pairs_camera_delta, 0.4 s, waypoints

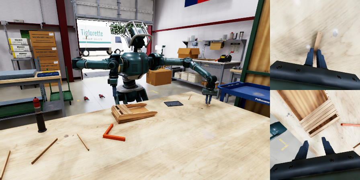R -149 27 1046, 0 96 30, 5 30 -95, 44. L 641 109 1248, 0 95 30, -96 -8 26, 11. Base. Camera 512, 1 -95 -30

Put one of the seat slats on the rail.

R: position x=+0 y=+0 z=+0 | L: position x=-1 y=-77 z=-24 grip=-3
